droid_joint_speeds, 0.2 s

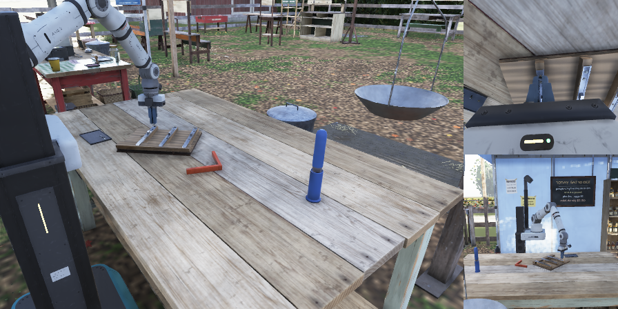R joints 63 60 84 -3 41 -18, 327 -534 68, -6 6 -100, -68 -73 0, 5. Torso joints 585. Base. Camera -1024 8 578, 73 -53 -44, -59 -81 0

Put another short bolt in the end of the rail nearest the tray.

[0.00, 0.01, 0.04, 0.00, -0.06, 0.00, 1.00, 0.000, 0.000, 0.000, 0.00]
